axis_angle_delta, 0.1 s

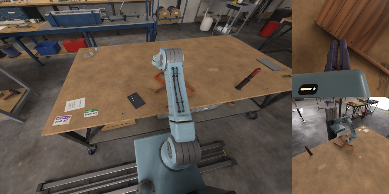R 616 -185 106, -37 -65 -66, -87 49 1, 6. Base. Camera 13 170 675, 60 -12 -79, -20 -98 0

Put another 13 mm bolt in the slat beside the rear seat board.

position: 1.0 -3.6 -0.1; rotation: -0.90 0.43 -0.08 6.2; gripper: 0.0
